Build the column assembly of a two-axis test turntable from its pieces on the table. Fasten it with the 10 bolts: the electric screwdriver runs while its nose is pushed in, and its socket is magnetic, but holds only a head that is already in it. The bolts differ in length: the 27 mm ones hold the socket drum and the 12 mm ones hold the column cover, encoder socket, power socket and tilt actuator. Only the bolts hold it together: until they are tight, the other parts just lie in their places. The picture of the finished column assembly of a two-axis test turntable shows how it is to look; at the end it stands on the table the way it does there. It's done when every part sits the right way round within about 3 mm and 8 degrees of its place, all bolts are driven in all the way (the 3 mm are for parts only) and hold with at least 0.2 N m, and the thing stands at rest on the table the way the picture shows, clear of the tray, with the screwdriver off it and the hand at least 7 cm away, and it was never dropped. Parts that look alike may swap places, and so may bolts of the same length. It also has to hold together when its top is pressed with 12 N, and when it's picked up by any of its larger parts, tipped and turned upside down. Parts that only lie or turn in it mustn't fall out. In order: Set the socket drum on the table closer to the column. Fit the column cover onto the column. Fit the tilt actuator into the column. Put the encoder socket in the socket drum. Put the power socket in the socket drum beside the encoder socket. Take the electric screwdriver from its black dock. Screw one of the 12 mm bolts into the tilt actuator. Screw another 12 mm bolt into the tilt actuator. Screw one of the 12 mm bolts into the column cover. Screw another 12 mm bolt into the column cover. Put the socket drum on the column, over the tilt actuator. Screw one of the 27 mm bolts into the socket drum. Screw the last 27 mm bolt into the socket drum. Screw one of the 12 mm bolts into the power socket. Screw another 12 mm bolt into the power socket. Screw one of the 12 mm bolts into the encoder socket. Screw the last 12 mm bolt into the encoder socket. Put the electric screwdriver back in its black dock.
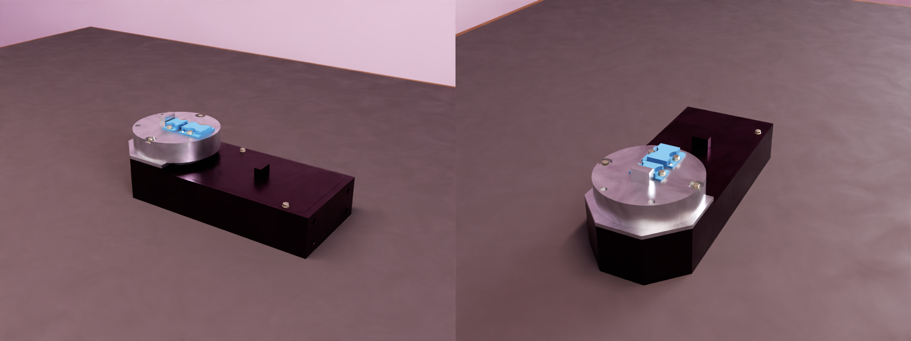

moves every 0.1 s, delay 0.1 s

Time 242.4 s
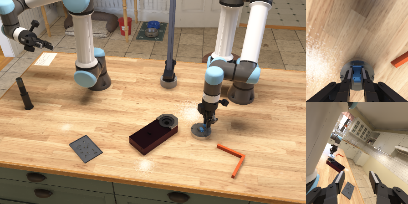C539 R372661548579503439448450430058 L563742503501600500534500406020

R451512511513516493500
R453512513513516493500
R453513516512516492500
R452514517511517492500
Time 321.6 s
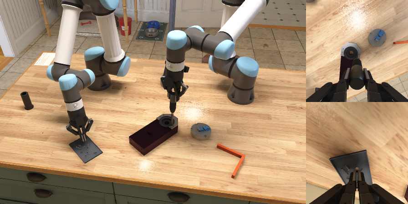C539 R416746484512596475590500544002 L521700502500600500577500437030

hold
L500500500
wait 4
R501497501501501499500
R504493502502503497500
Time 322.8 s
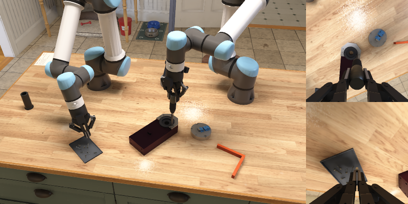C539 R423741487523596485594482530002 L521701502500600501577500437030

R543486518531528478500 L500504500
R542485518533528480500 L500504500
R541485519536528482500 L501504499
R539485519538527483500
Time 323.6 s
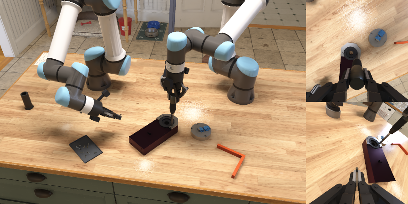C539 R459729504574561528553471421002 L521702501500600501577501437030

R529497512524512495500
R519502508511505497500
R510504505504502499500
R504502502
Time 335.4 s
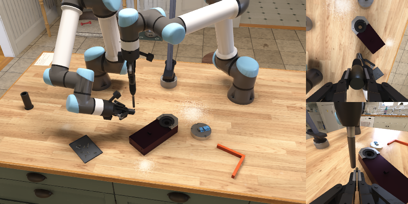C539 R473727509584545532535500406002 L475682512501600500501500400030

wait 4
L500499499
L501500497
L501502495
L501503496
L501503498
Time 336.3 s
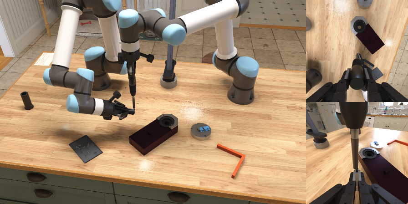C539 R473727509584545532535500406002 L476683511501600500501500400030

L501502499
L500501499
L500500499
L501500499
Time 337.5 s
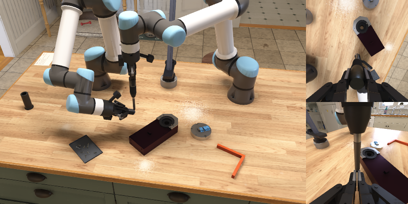C539 R473728509584545532535500407002 L476684510501600500516500401030

L501500500500481500500
L501500500500481500500
L501500501500481500500
L500500501500481500500
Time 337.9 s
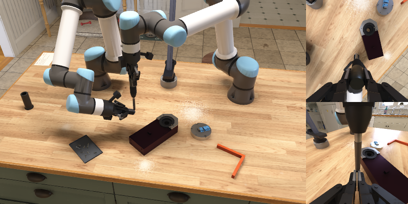C539 R473728510584545532535500407002 L476684510500600500544500410030

L500500501500481500500
L500500501500481500500
L499500501500482500500
L499500500500482500500
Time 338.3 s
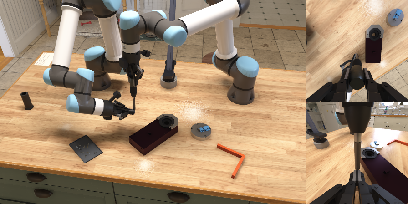C539 R473728510584545532535500407002 L476684511500600500569500427030

L500500499500481500500
L501500499500481500500
L501500500500481500500
L500500501500481500500
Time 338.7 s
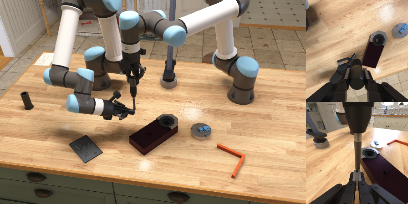C539 R473728509584545532535500406002 L476684511500600500586500450030

L500500501500481500500
L500500500500481500500
L500500500500481500500
L499500500500482500500
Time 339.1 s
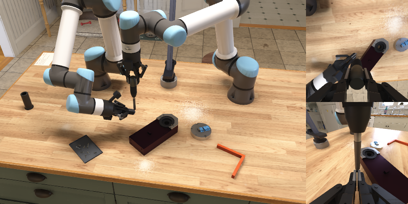C539 R473728509584545532535500406002 L476684511500600500597500477030

L499500500500482500500
L500500500500481500500
L500500500500481500500
L500500500500483500500
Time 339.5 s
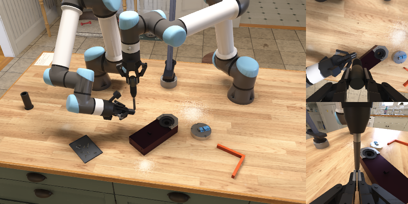C539 R473727509584545532535500406002 L476684511500600501600500507030

L500500500500493500500
L501499500500502500500
hold
hold
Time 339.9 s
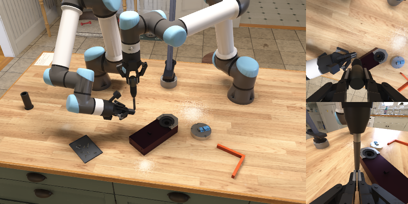C539 R473727510584545532535500406002 L476684511500600501599500515030

hold
L500500500
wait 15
L500499500500501499500
L501499500500508499500
L501500500500515500500
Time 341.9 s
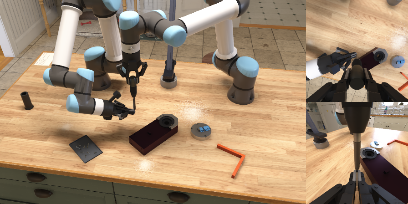C539 R473727510584545532535500406002 L476684511500600501599500512030

L501500500500518500500
L500500500500519499500
L500500500500519499500
L500500500500519499500
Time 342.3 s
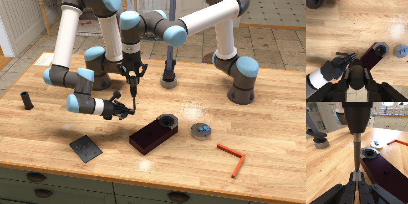C539 R473727510584545532535500406002 L476684511500600501599500484030

L501500500500519500500
L501501500500519500500
L500500500500519499500
L500500500500518499500
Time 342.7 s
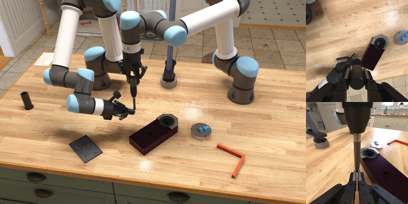C539 R473728510584545532535500406002 L476684511500600501590501456030

L500500500500518500500
L500500500500519500500
L500500500500519499500
L500500500500519500500
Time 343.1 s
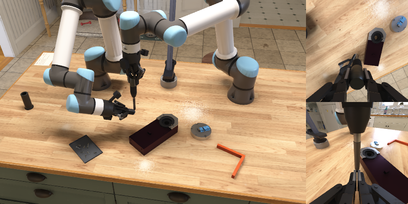C539 R473728510584545532535500406002 L476684511500600501574500432030

L501500500500519500500
L501500499500519500500
L500500499500519499500
L500500500500517499500
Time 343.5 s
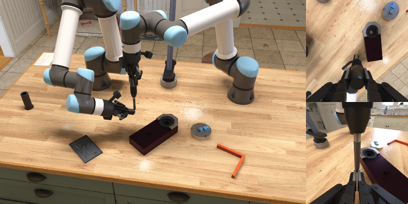C539 R473727509584545532535500406002 L477684511500600501550501414030

hold
L500500500500499500500
L500500499500496500500
hold
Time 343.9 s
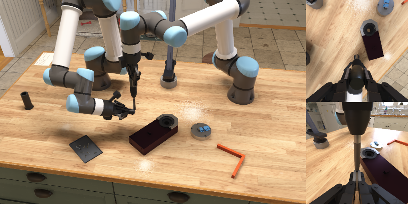C539 R473727509584545532535500406002 L476685511500600501542500409030

hold
L500499500
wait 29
R500500500500500500514
R500500500500500500504
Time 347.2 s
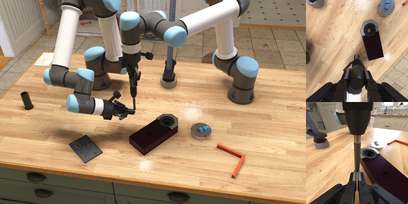C539 R473727509584545532535500406002 L477685511500600501543501410030

hold
R496498498500499500497 L501495501
R490495496498498500500 L503491501500499500500
R482498491486491499500 L513494501500495500500
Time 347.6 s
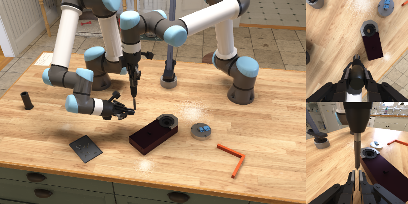C539 R471727509583545532536500407008 L477683511500600500543500410030

R475503486472481499500 L525503502500490500500
R473508483464474499500 L534509503500487500500
R474511480460469498500 L539513505500486499500
R474512478460465499500 L541515505500484499500
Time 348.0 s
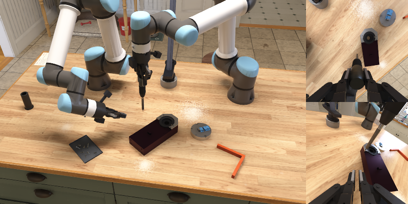C539 R461729503574558534561462431008 L489686512500600500557500418030

R474512479462464500500 L540515505499484500500
R474512479463463500500 L535514504499487500500
R474512478464461501500 L529514504500489499500
R473512479466459502500 L520513503500492499500
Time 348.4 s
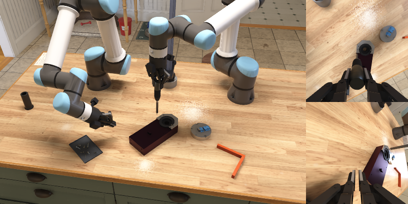C539 R449734493557576532579439502008 L505693514500600500574500432030

R473511480469458504500 L509511501
R473511480471458505500 L503506499
R472512478472455506500 L501502499
R471513478475454508500
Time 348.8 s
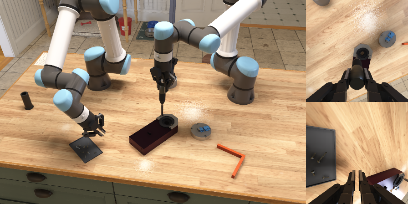C539 R437739484535591523555460573008 L509697514500600500577500436030

R472512478478455509500
R472510478480455511500
R473510478483457512500
R478508483487465511500
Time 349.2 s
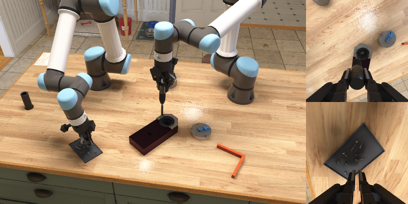C539 R424744474512599508495492600008 L509697514500600500577500436030

R486505489492478508500
R494502494496489505500
hold
R500501500499499501500
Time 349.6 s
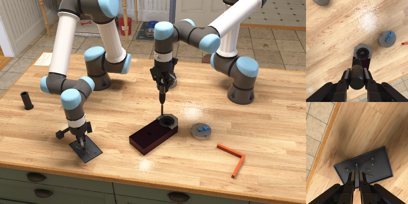C539 R419746470501600501467500594008 L509697514500600500577500436030

hold
hold
hold
hold
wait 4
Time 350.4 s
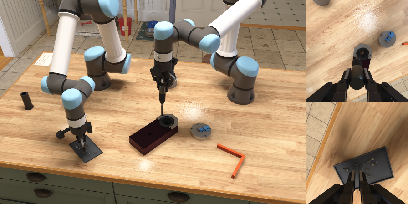C539 R419746470500600500467500594008 L509697514500600500577500436030

hold
hold
hold
hold
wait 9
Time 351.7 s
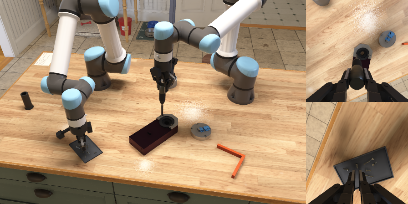C539 R419746470500600500467500594008 L509697514500600500577500436030

hold
hold
hold
hold
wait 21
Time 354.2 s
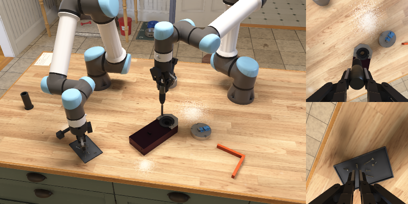C539 R419746470500600500467500594008 L509697514500600500577500436030

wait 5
R500501500 L500500500
R499504500500499500500 L500502501
R499508500500498500500 L500504501
R499509500500498500500 L500504501
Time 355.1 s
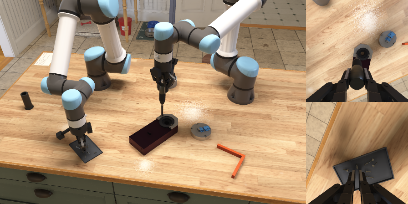C539 R419747470500600500466500594008 L509698514500600500577500436030

R499508500 L500502500
R498506500 L500501500
R499505500 L500501499
hold
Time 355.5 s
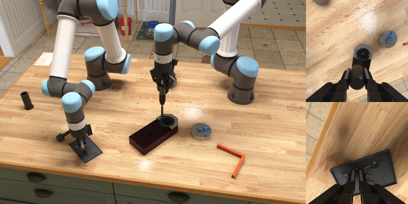C539 R418751470500600500464500593008 L509699514500600500577500436030

R500501500500500500492 L501500498
L501499499
L501499500
L500499502
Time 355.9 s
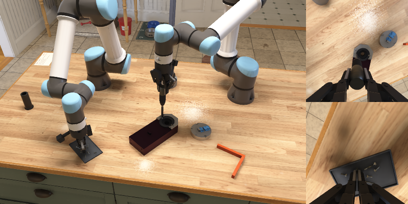C539 R418751470500600500464500593002 L510699514500600500577500436030

hold
L499499500
R500500499
R500495499 L499500499
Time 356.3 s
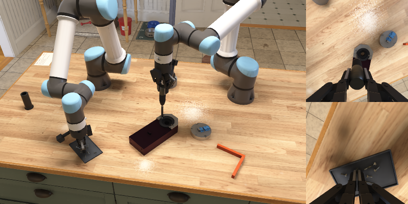C539 R418751470500600500464500593002 L509699514500600500577500436030

R500490500 L500500498
R500487499 L502499500
R500488499 L502499502
L500500502
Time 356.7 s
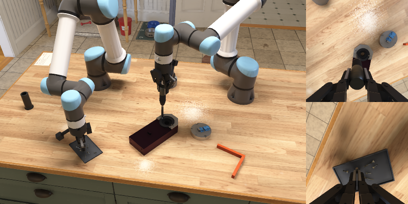C539 R418747469500600500464500593002 L510699514500600500577500436030

L499500502
R500500500 L498499499
L498499497
L500500498
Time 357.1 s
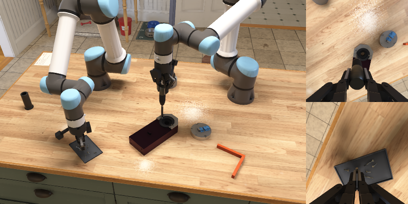C539 R418746469500600500464500593002 L509700514501600500577499436030

hold
L501499500
hold
L500500500
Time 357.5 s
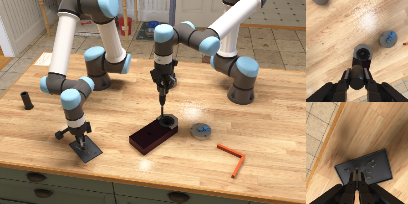C539 R418746469500600500464500593002 L510700514500600500577500436030

hold
hold
hold
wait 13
R502496502501502499500 L500501500
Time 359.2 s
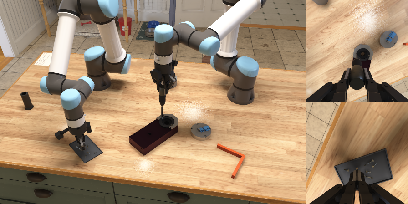C539 R418746469500600500464500593002 L510700514500600500577500436030

R505491504503507497500 L500503500
R513490509509519493500 L500504500
R521493516516530489500 L500504500
R525494520520537488500 L501505500
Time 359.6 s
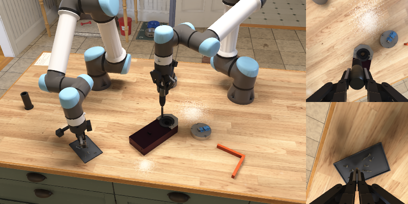C539 R421743472506600506478496597002 L509701514500600500577500436030

R526493520523540488500 L501506500
R526492520526539490500
R527491520529540492500
R527491519531538494500
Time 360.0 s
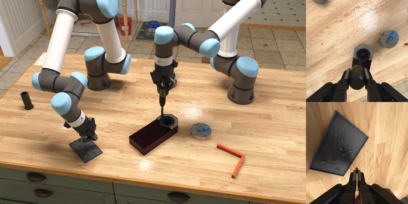C539 R432740480531591527531464588002 L510702514500600500577500436030

R528492519533538495500
R527492520535537497500
R525491520536534499500
R525491520538533500500
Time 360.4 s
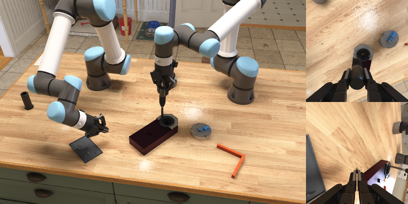C539 R444736489555572541565431533002 L510702514500600500577500436030

R526491519540532501500
R525491519541530501500 L500504500
R524492519543528502500
R524493519545526502500 L500504500
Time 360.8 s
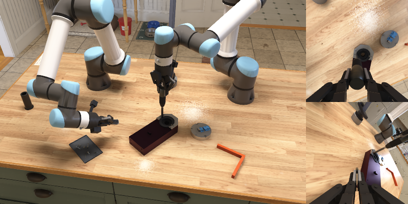C539 R455732498575548545565436459002 L510702514500600500577500436030

R523493517544524502500
R524494516540520502500 L500504500
R524496515532515502500
R522498512521509501500
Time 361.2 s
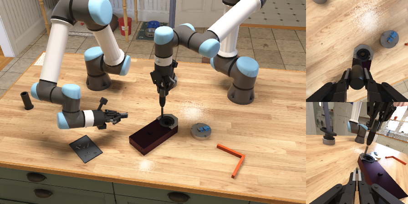C539 R466729506589524539543482412002 L510702514500600500577500436030

R516499507508504500500
R509499503
L500504499
hold
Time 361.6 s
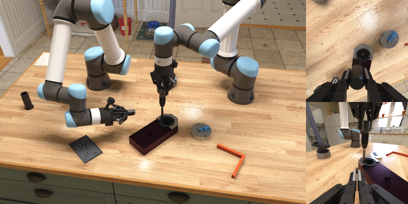C539 R473728509592518535536500407002 L509702514500600500577500436030

L500503500
hold
L500504500
hold
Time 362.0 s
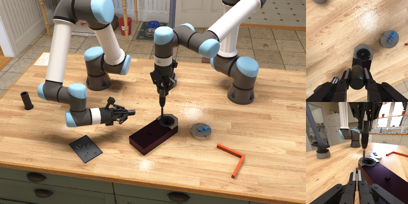C539 R473728509592518535536500407002 L509702514500600500577500436030

L501504500
hold
L500504500
L500504499
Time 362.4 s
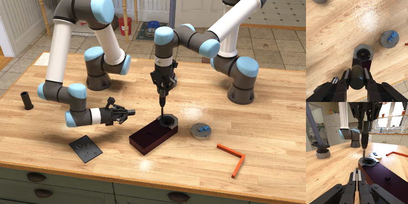C539 R473728509592518535536500407002 L510702514500600500577500436030

L500504499
hold
hold
hold
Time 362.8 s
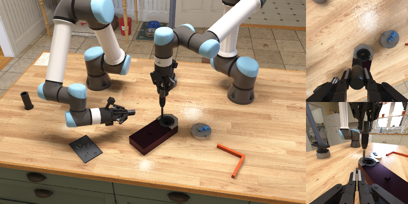C539 R473728509592518535536500407002 L509702514500600500577500436030

hold
hold
hold
hold
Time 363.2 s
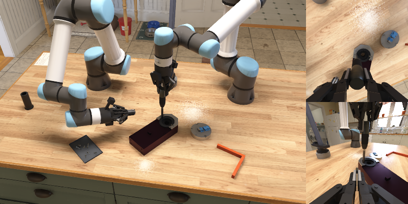C539 R473728509592518535536500407002 L509703514500600500577500436030

hold
hold
hold
hold
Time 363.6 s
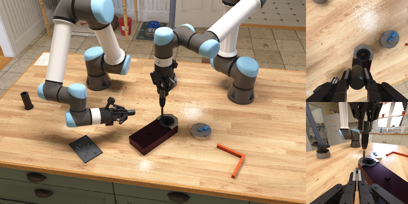C539 R473728509592518535536500407002 L509703514500600500577500436030

hold
hold
hold
hold
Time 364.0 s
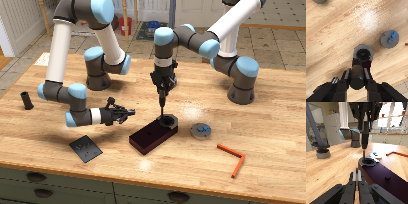C539 R473728509592518535536500407002 L510703514500600500577500436030

hold
hold
hold
hold
